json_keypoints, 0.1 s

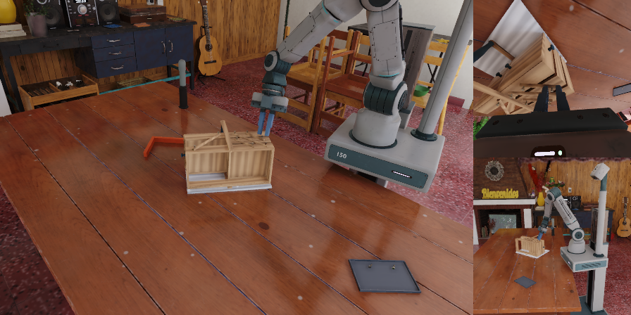R 341 -293 178, 41 9 -91, -18 98 2, 14. Base. Camera 1234 162 679, -73 -45 -52, -55 83 4
{"arm": {"points": [291.1, -304.4, 286.6, 343.6, -310.3, 177.5, 337.6, -276.6, 178.1]}, "base": [0.0, 0.0, 0.000]}

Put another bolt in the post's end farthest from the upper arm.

{"arm": {"points": [305.1, -294.6, 310.3, 351.8, -300.4, 198.8, 346.2, -269.7, 199.2]}}
